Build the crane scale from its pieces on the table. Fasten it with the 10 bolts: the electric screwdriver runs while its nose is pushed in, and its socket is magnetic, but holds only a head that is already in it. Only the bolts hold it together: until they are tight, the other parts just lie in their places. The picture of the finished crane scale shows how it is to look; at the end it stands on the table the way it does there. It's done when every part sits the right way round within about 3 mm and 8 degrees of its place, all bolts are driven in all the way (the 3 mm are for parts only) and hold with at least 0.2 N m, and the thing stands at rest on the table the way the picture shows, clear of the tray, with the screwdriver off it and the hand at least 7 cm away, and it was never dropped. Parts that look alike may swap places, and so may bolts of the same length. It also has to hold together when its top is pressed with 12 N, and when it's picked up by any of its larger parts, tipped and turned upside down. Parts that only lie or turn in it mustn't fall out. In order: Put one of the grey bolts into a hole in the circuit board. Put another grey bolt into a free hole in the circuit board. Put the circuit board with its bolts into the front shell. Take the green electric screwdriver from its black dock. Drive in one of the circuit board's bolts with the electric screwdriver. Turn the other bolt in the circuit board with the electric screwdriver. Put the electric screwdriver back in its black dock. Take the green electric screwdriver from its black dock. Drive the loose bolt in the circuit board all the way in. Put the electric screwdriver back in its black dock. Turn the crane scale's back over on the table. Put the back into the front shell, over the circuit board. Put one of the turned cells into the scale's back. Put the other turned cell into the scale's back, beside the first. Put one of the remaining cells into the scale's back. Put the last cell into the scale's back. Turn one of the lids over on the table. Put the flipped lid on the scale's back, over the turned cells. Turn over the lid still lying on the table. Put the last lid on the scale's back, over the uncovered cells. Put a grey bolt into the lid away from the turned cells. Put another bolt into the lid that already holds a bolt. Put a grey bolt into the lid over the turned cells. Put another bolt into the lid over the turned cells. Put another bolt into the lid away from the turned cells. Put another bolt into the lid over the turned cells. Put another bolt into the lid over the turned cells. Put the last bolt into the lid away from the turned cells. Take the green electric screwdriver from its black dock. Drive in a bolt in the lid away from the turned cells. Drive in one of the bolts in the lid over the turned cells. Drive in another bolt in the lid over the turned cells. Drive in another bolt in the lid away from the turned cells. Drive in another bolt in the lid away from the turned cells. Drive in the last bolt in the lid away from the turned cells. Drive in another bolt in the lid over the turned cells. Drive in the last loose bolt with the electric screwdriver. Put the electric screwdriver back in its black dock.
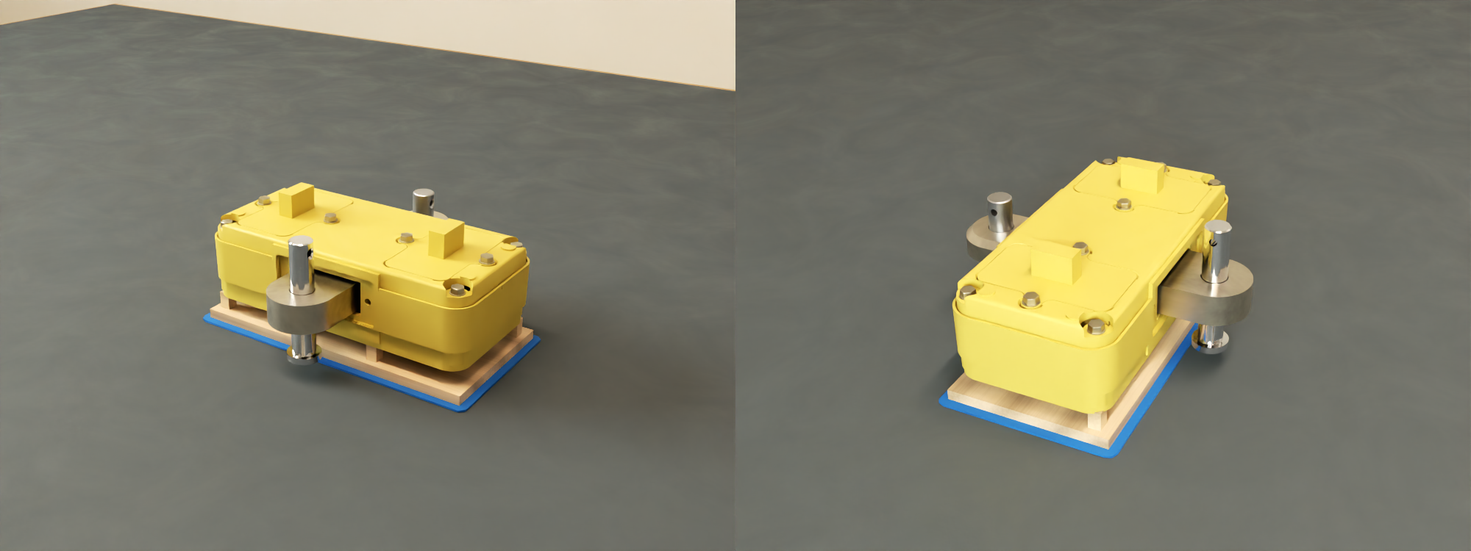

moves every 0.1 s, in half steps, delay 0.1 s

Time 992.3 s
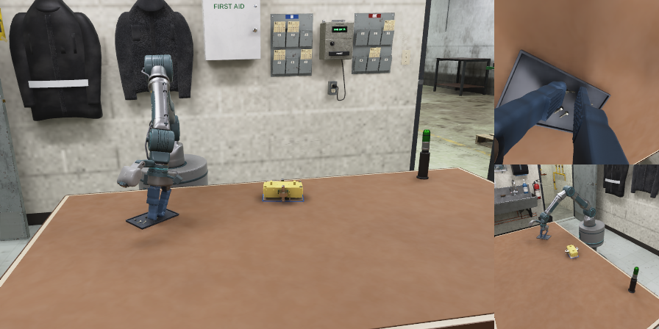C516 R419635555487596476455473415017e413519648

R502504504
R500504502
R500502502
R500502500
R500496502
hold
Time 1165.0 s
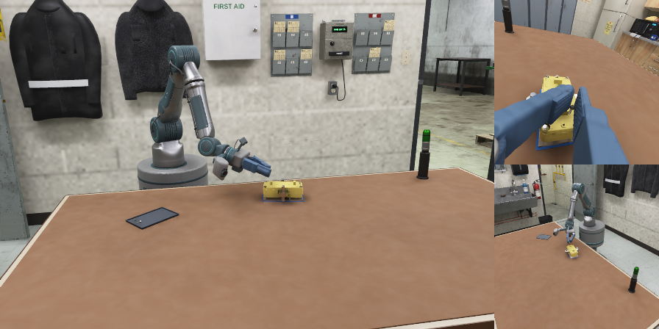C516 R518612602588530464461502408006e434511667

R500510504
R498508504
R498508504
R498508504
R500510504
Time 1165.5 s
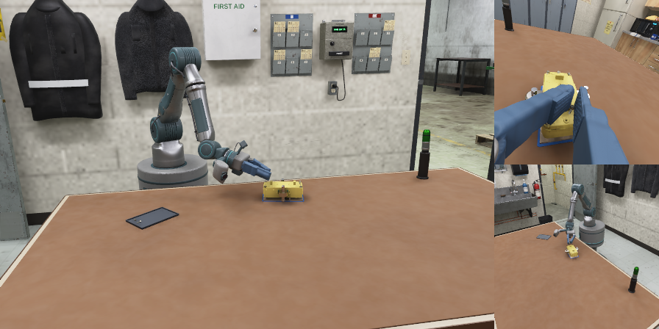C516 R518615603588530464461502408006e436512665

R498510506
R498510506
R498506504
R500504502
R500502502
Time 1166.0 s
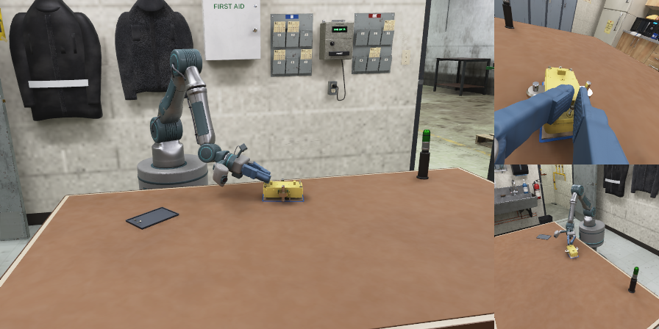C516 R518618603588530464461502408006e437514664

hold
R498500502
R500500500
R500502500
hold
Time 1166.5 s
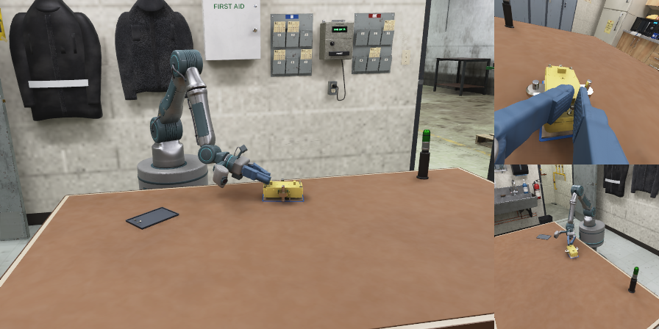C516 R518619603588530464461502408006e437515663

R500498502
hold
hold
hold
hold
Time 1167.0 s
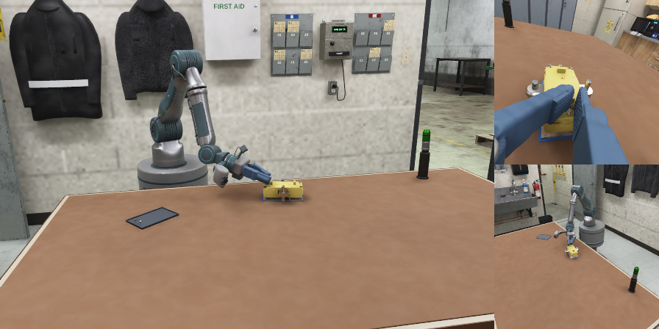C516 R518619603588530464461502408006e437515663

hold
hold
R498496504
R498496504
hold
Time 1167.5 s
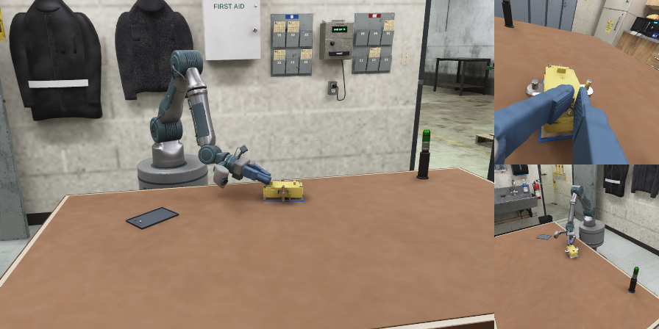C516 R518619603588530464461502408006e438515663

hold
R500500502
R500500504
R500500504
hold
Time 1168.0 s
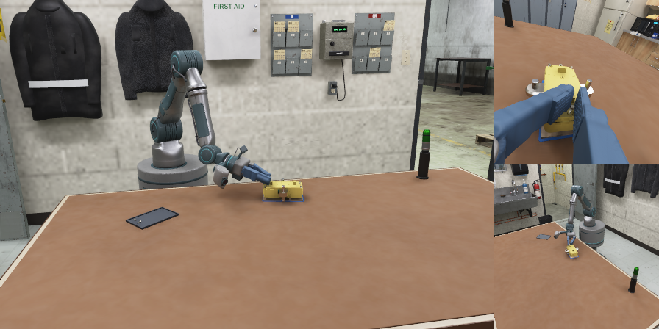C516 R518620603588530464461502408006e438515663

R498500504
hold
hold
R498500502
hold
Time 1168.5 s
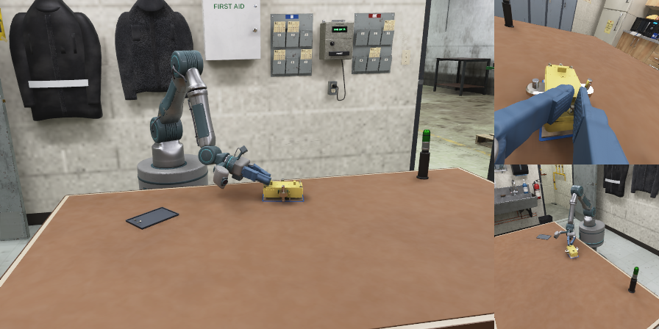C516 R518620603588530464461502408006e438515662

hold
hold
hold
hold
R500500502500500500514
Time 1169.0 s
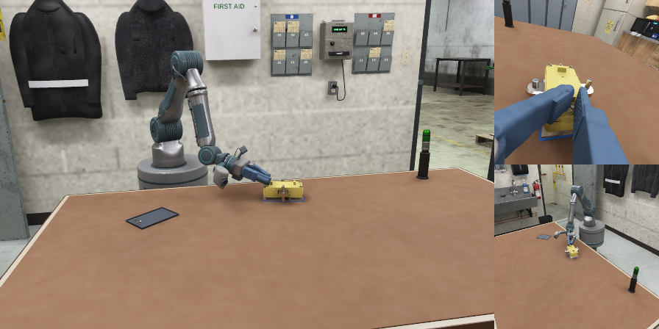C516 R518620603588530464461502408006e438515662

R500500504500500500507
R498498504
hold
hold
hold
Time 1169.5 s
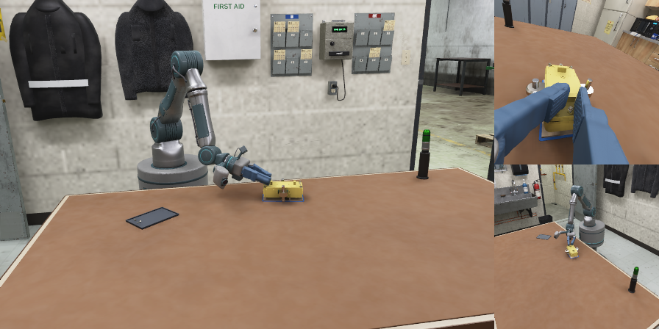C516 R518620603588530464461502408013e438515662

hold
hold
hold
hold
R498496502
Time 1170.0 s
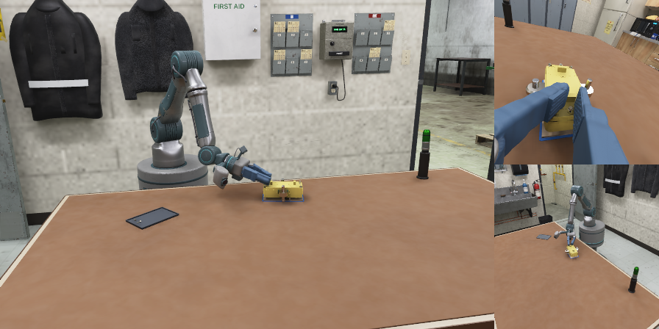C516 R518620603588530464461502408013e438515662

R498488500
R498476498
R498470498
R500474500
R500482500
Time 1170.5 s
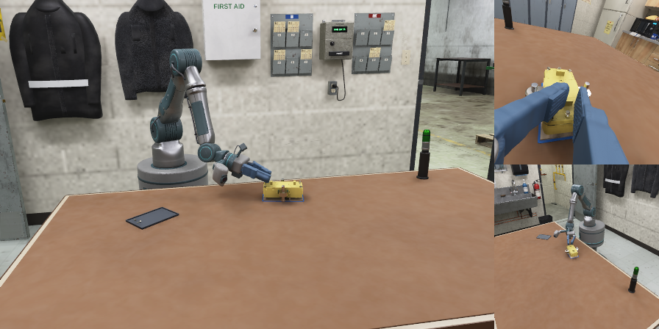C516 R518617603588530464461502408013e436513664

hold
hold
hold
hold
hold
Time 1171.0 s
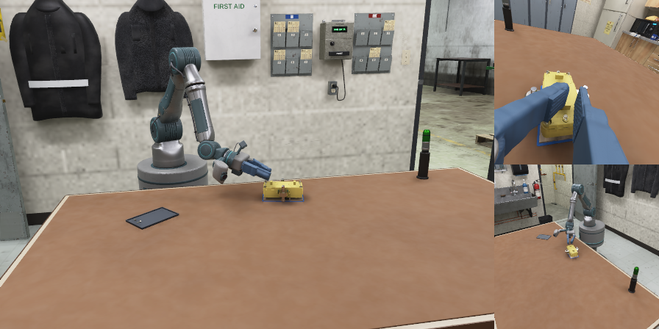C516 R518615603588530464461502408013e435512665

hold
hold
hold
hold
hold
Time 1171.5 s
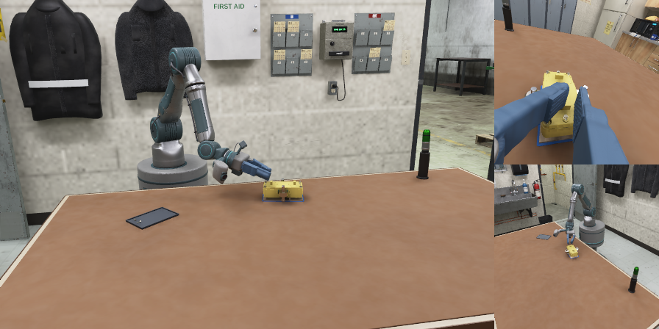C516 R518615603588530464461502408013e436512665

hold
hold
R496496502
R486498497500496500500
R472500493500492500500
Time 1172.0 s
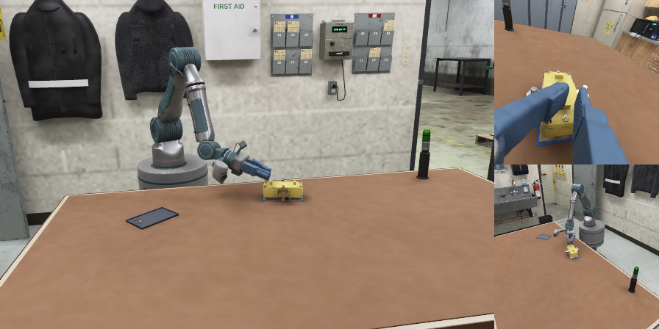C516 R518615603588530464461502408013e435512665

R451502481502486500500
R433504473502480502504
R420506466504476502500
R414506466504476502500
R408504465504476506500
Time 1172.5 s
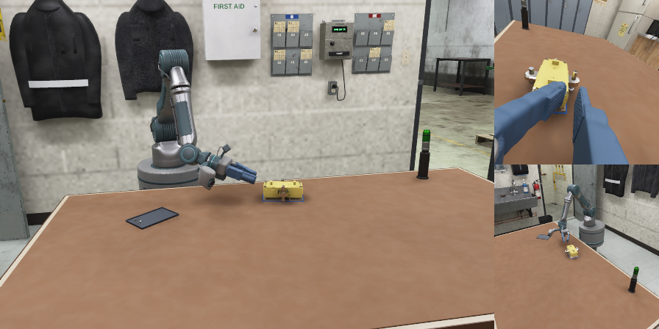C516 R502617596593532479477504403017e426514657

R408502463503476510500
R410502459505478514500
R412504457505480518500
R412504461503482522500
R410506465503484524500
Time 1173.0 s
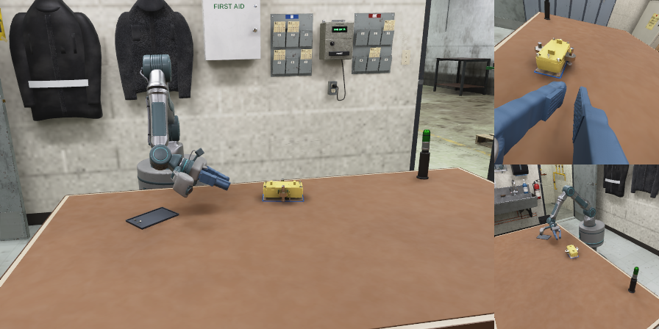C516 R479618585590543500497507400017e412519648

R410506463503486526500
R408508461502488530500
R410508463502492534500
R412508465502494536500
R412508463502496536500
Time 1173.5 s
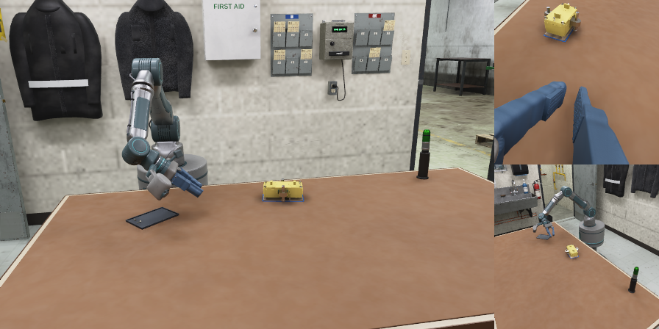C516 R455621575576564511505510401017e403521645

R408508459500500538500
R406508457498502542500
R404506457498504544500
R404504457498508546500
R404504457496510546500
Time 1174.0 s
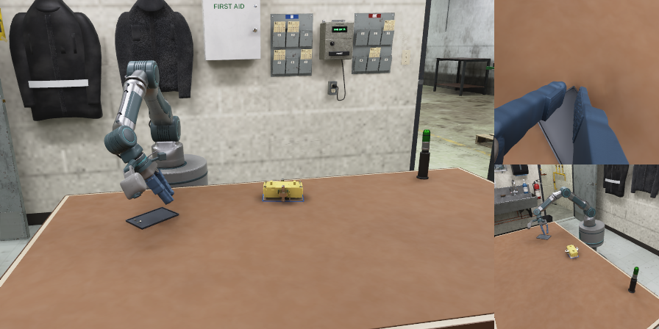C516 R430624564549587511500512401017e399524643

R408502457494512548500
R410504459494514548500
R416502462492516546500
R426502466492514540500
R447500477495508528500
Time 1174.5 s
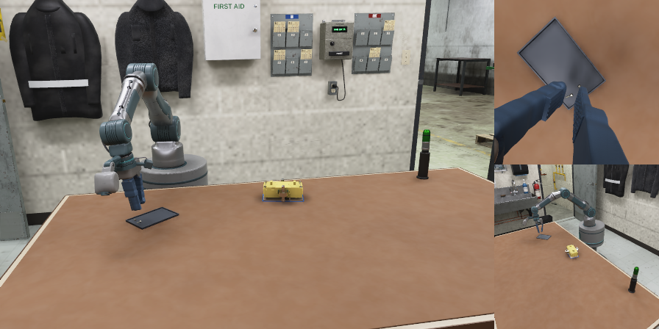C516 R406625552512599502484504401017e399526641

R469500488497504518500
R486498495497502510500
hold
hold
hold
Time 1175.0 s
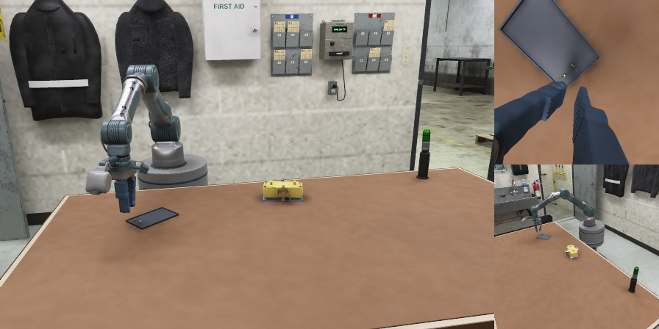C516 R399626550500600500481500402017e400527639

hold
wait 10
R500496504500500500494
R506500504
R516506507500500500483
R528516507
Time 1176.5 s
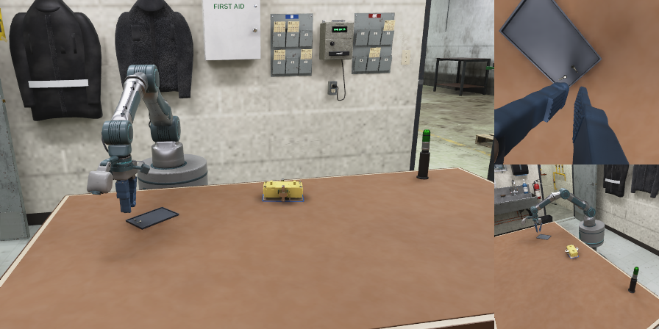C516 R401626550500600500481500402000e400527640

R540524508
R538530508
R526532507
R512524505
R504514504
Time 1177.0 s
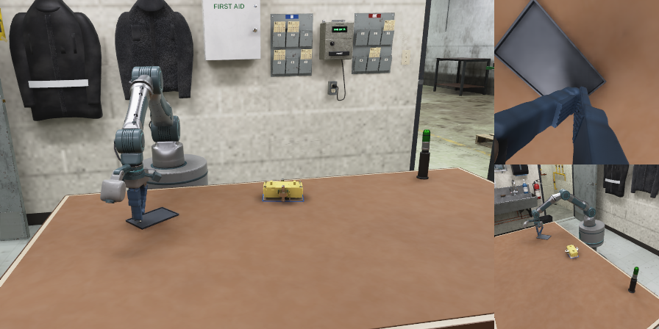C516 R408634551500600501481501402000e404529638

R501504510
R501500514
R503496516
R501496518
R501494518
